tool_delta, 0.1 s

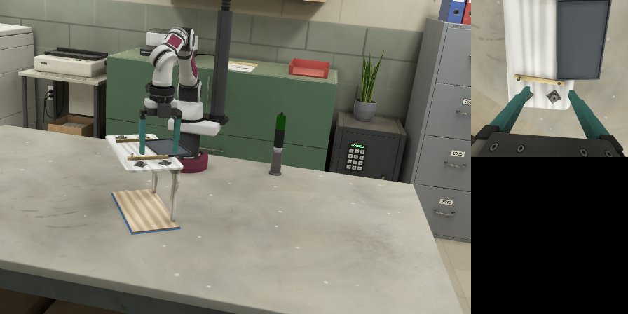R -169 444 1331, -1 100 0, 92 1 40, 80. Camera 669, 3 32 95, 100 -9 0

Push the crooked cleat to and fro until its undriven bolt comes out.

R547490499503501513500
